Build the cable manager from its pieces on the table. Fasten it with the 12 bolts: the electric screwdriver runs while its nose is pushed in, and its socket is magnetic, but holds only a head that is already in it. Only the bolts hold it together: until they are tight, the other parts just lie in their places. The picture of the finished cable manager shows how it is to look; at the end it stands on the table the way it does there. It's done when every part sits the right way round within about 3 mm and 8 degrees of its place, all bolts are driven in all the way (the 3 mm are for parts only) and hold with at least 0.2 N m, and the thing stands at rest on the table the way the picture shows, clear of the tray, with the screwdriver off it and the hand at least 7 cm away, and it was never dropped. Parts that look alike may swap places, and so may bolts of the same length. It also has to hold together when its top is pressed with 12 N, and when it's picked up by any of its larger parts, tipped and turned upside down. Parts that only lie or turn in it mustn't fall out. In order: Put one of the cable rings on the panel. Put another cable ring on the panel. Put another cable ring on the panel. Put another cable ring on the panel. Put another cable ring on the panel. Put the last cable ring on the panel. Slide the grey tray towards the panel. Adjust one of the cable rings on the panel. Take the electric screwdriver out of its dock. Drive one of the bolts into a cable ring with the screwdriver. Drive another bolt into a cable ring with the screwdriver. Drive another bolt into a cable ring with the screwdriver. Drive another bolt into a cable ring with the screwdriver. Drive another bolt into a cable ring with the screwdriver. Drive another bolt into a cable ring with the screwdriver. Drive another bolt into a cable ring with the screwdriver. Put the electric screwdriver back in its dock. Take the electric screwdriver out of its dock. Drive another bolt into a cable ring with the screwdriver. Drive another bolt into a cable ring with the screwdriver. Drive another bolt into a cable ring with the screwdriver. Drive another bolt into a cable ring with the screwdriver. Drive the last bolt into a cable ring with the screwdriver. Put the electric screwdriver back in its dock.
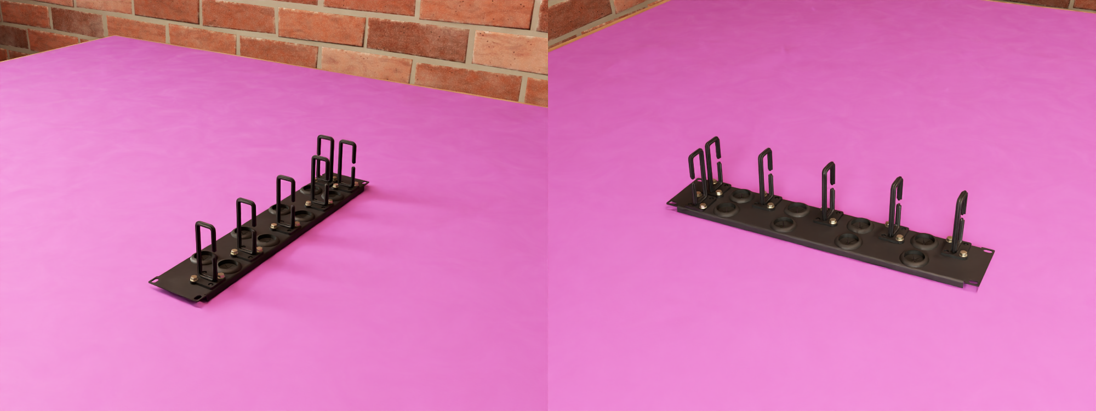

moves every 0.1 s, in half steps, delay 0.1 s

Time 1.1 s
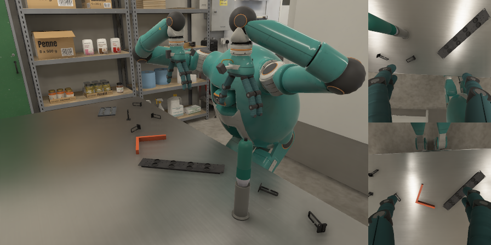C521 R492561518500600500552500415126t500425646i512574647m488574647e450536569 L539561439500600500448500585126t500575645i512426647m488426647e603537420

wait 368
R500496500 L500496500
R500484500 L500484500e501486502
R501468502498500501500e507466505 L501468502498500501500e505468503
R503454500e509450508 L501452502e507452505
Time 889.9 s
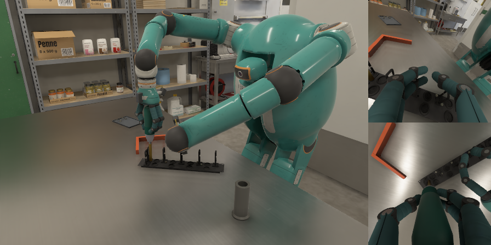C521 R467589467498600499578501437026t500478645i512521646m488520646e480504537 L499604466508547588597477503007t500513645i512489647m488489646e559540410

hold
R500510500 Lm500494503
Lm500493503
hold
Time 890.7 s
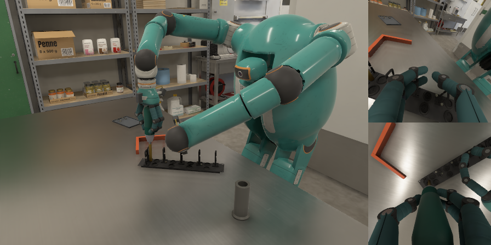C521 R467589467498600499578501437026t500478645i512521646m488520646e480504536 L499604466508547588597477503007t500513645i512489647m488489647e559540410

hold
Lm500492502
hold
hold
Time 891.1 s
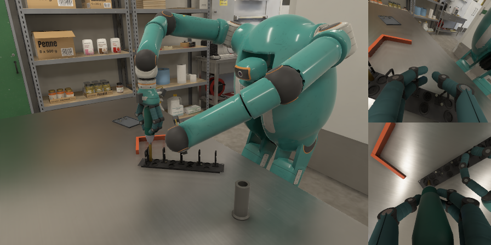C521 R467590467498600499578501438026t500478645i512521646m488520646e480505536 L499604466508547588597477503007t500513645i512489647m488489647e559540410

hold
hold
hold
Lm500492502
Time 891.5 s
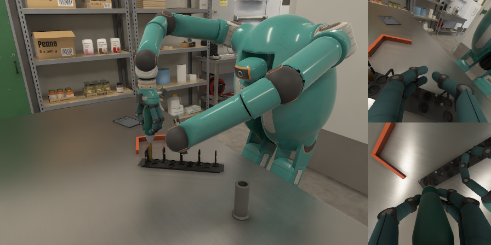C521 R467590467498600499578501437026t500478645i512522646m488520646e480505536 L500604466508547588597477503007t500513645i512489647m488489647e559540410

hold
hold
hold
hold
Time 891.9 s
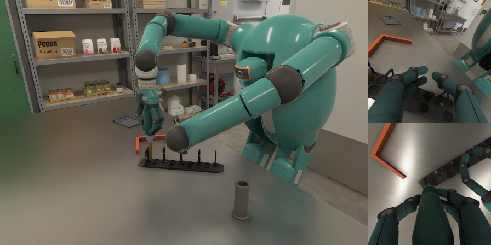C521 R467590467498600499578501437026t500478645i512522646m488520646e480505536 L500604466508547588597477503007t500513646i512489647m488488646e559540410

R500508503
R500506503 Lm500491502
R501502502
R500494500
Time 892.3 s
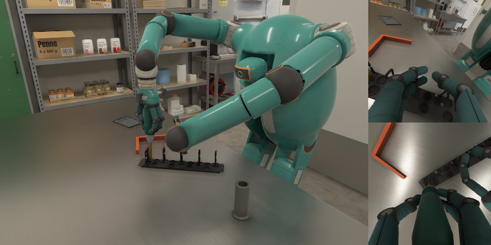C521 R467589467498600499578501437026t500478645i512522646m488520646e480504537 L500604466508547588597477503007t500513646i512489647m488488646e559540410

R500484500 Lm500491503
R502472499
R503450497 L499506498
R507438499 L499506498500498500500
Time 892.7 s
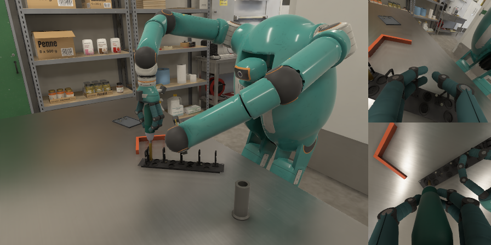C521 R468585467498600499578501437026t500478645i512522646m488520646e481501538 L499604466509547588597477503007t500513646i512489647m488488646e559540410

R507442499 L499500498
R504458499 L499490498
R502476499 L497482500
R500488500 L498480501m500499500
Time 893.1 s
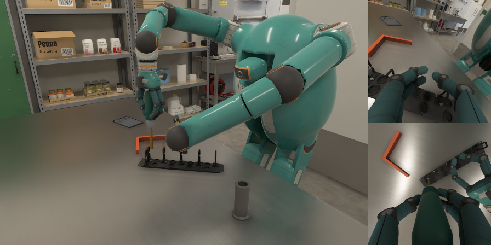C521 R469574467498600500578501437026t500478645i512522646m488520646e481496539 L499603465508547588597477504011t500513646i512489647m488482649e560538409

Re503494497 L500486500m500506498
Lm500507498
hold
Lm500503499
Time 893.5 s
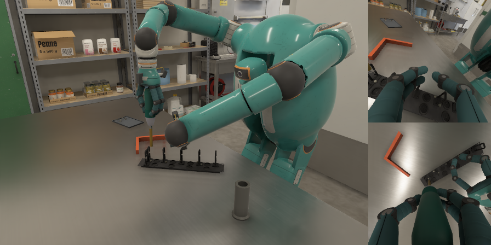C521 R469573467498600500578501437026t500478645i512522646m488520646e482495539 L499600465508547588597477504009t500513646i512489647m488485647e560537409

hold
L501500502
hold
hold
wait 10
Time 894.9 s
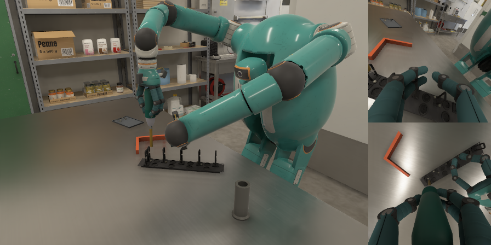C521 R469574467498600500578501437026t500478645i512522646m488520646e482495539 L499600465508547588597477504008t500513646i512489647m488488646e560537409

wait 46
R498498507
R497500518500502500500
R489500537499506498500 L500500500
R485500557499510498500
